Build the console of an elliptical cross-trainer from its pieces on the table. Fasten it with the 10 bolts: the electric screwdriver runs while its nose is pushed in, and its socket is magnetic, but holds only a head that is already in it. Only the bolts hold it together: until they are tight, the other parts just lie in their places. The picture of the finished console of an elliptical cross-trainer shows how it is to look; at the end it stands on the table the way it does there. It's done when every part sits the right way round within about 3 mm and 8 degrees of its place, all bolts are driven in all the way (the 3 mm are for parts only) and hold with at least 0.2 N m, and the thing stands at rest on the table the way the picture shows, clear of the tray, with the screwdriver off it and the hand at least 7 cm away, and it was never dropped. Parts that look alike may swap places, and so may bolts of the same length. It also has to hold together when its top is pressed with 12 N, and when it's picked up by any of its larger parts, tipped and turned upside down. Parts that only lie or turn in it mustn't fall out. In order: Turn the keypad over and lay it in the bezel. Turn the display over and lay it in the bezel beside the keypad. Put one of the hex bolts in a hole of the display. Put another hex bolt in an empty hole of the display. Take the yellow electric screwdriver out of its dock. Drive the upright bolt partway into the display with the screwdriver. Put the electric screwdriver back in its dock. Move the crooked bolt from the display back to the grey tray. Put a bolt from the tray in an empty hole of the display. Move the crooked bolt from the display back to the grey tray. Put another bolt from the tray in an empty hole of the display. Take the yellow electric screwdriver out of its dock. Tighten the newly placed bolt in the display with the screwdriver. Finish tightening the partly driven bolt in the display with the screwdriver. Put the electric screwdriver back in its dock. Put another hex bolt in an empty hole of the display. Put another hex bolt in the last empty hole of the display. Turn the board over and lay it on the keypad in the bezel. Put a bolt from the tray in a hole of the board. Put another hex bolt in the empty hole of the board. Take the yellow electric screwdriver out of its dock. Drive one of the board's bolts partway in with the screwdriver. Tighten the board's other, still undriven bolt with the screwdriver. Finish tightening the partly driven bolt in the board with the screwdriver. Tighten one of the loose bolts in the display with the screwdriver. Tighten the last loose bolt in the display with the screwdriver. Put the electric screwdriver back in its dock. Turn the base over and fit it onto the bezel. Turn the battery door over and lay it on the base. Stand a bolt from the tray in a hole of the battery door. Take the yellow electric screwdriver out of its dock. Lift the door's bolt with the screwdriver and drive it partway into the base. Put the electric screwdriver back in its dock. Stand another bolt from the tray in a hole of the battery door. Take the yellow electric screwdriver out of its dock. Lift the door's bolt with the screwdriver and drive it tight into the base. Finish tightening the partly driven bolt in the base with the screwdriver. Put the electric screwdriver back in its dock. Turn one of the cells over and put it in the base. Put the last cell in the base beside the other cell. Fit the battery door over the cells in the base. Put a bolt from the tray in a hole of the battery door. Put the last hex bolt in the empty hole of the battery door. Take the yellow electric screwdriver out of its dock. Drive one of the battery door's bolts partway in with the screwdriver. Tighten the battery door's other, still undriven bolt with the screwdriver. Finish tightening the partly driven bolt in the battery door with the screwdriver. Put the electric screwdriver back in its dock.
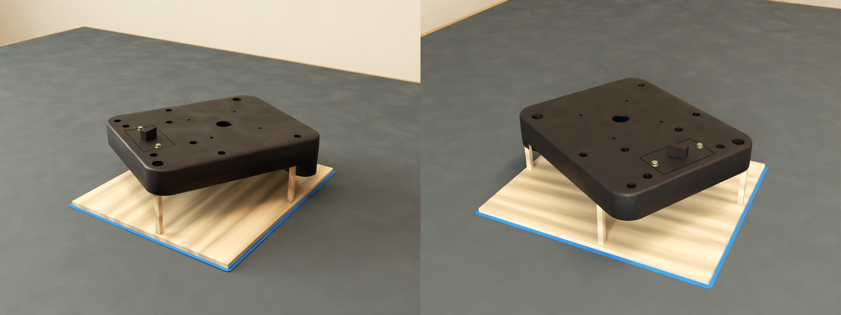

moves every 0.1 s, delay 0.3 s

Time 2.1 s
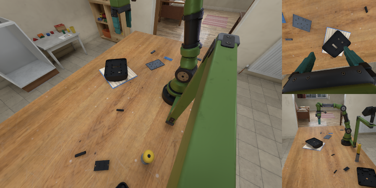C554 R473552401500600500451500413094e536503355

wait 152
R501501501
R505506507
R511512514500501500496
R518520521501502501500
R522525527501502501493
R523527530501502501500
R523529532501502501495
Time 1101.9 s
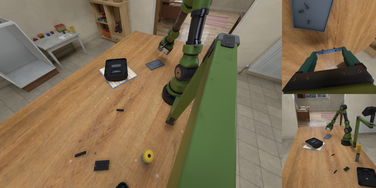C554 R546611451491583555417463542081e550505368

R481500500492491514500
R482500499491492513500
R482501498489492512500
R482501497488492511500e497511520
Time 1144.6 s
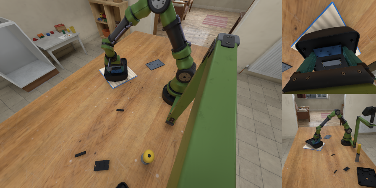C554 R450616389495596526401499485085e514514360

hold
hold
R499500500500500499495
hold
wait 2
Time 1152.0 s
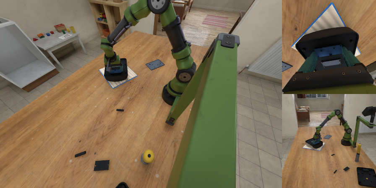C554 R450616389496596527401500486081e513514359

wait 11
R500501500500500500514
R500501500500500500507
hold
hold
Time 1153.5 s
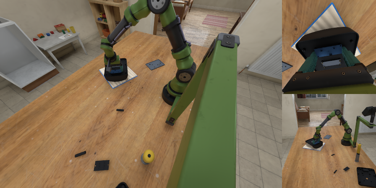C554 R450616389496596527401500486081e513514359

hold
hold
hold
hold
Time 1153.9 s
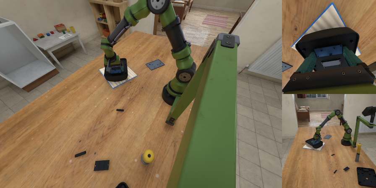C554 R450616389496596527401500486088e513514359

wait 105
R500499500
R500496500
R500491500500500500503
R503488501499499499503
R507486503499497498493
R515486506498495496500
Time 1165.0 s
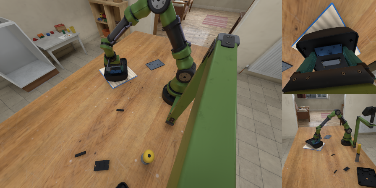C554 R450614389496596527401500486088e514514359

R523488509496493493484
R529489512494490490500
R533490513494488489479
R534490513494488489500
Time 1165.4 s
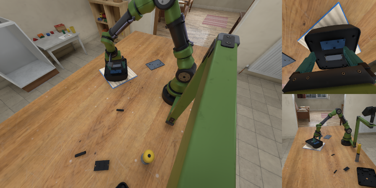C554 R455609391499597524402504480091e518511359

R534491513494487488493
R534492513494487488500
R534494512494488488494
R534496511494488488500
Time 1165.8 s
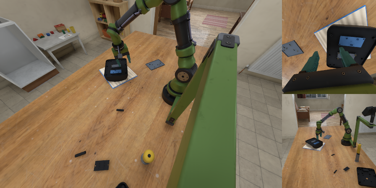C554 R469604396511598516409516462061e524509361

R533497510494487488493
R531498509493487488500
R529500509493488488493
R528501509494488488500
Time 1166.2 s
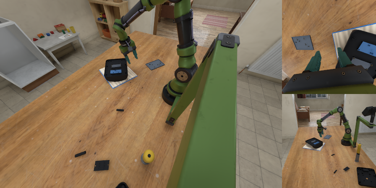C554 R484602401526596511422527443048e528508363

R528501509494487488493
R528500508494487489500
R527500508494488489494
R525501509494488488500e500503508
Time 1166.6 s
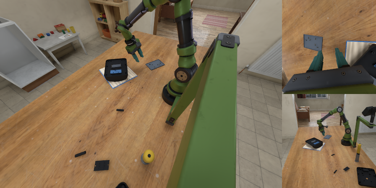C554 R497602405541591508440533427034e529508365

R524503510494488488495
R524505511494487488500
R524507511494487488500
R522508512494487489500
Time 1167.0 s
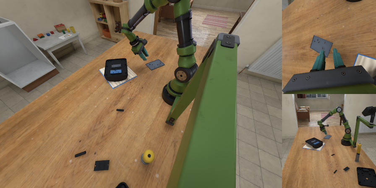C554 R509602409554584508461534414023e529509367

R521508514494488489500
R520508515494488488500
R519508515494487488500
R520509515494487489500
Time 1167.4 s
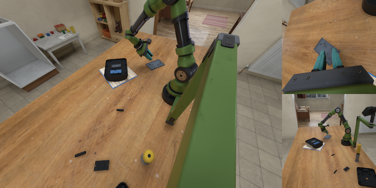C554 R520606416567573514488529405023e527512372

R521510515494487489500
R521512516494488489500
R520513517494488489500
R520516517494487489500
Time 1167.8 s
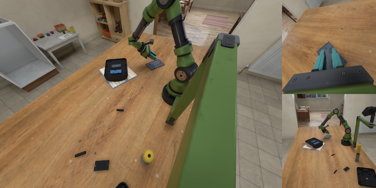C554 R528609421575563520508521403023e524514375

R520519516494487489500
R518518514495489490500
R515515510496492493500
R509511506498495496500
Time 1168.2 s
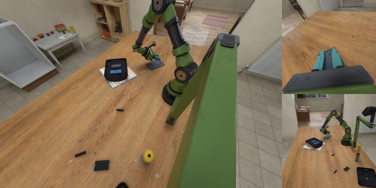C554 R538617430581551531532507405023e519521382

R504509503499497498500
R501507501
R501504500e501503505
R500502500
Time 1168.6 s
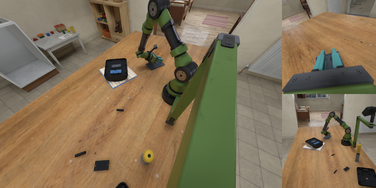C554 R543622433581546536540501408023e517525385

hold
hold
hold
hold
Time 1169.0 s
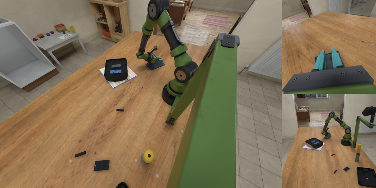C554 R543624433581546536541500409023e517527387

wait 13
R500501500500500500492
R500502500
R500504500500500500488
R499505500
R499505500
R499505500
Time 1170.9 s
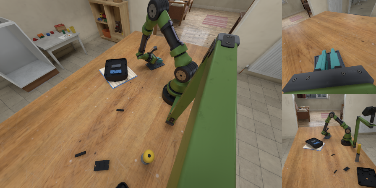C554 R543624433581546536541500409011e516527387

R500505500
R500504500
R500503500
hold
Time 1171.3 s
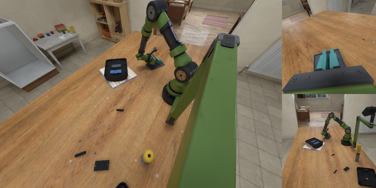C554 R543627433581546536541500409011e515529388

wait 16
R500500500500500500489
hold
hold
hold
hold
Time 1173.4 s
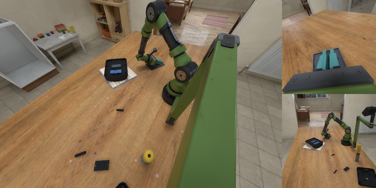C554 R543628433581546536541500409011e515530389

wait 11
R499496499
R497487499500500501500
R490480497498500504500
R477479491495500510500
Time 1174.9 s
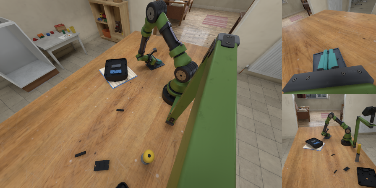C554 R543628433581546536541500409006e515530389

R467482486494500514500
R465486483493500516500
R465489481492501517500
R464491480492501517500
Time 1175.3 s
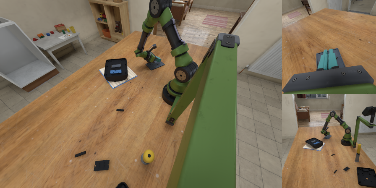C554 R537620431577553535541500409006e519522383

R462491480493500516500
R461491481493500517500
R462491482492501517500
R462492482492501517500
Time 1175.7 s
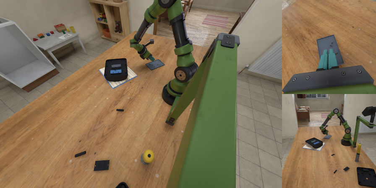C554 R521615422562574527540500408006e526514376

R461493481493500517500
R461494481493500517500
R461495481492500517500e508498500
R461496480492500517500
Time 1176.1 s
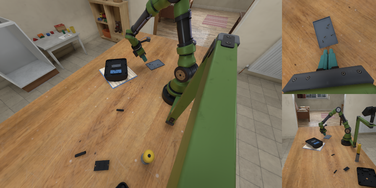C554 R504611414541590518540500408006e531510371

R461497479493500516500
R462498480493500516500
R463499482492501517500
R462501482492501517500
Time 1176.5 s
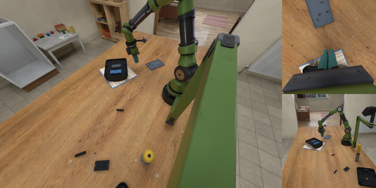C554 R487609405516598507540500408006e534508370

R464503484493500515500
R473507488495500512500
R483509492497500508500
R493510495
